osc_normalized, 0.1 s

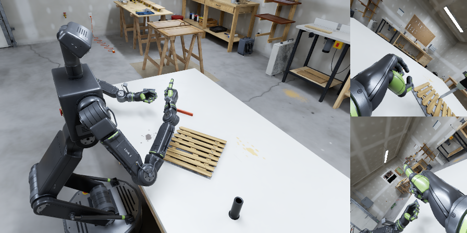R 438 -9 318, -20 98 3, 95 19 23, 0, tips 67 94 79, 22 35 65, 5 31 58, -12 29 54, -27 35 68. L 460 139 155, 42 -89 -16, -90 -40 -15, 4, tips 18 -33 106, 18 -61 108, 7 -44 74, -10 -40 66, -21 -39 59. Base. Camera -54 -1002 942, 41 70 -59, 88 -48 4

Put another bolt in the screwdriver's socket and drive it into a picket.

[-0.029, -0.057, -0.042, 0.013, 0.005, -0.046, 1.00, 0.000, 0.000, 0.000, 0.000, 0.000, 0.000, 0.000, 0.000, 0.000, 0.000, 0.000, 0.000, 0.000, 0.000, 0.000, -0.021, 0.040, 0.008, 0.083, 0.015, -0.069, 0.92, 0.000, 0.000, 0.000, 0.000, 0.000, 0.000, 0.000, 0.000, 0.000, 0.000, 0.000, 0.000, 0.000, 0.000, 0.000, 0.000, 0.000, 0.000]
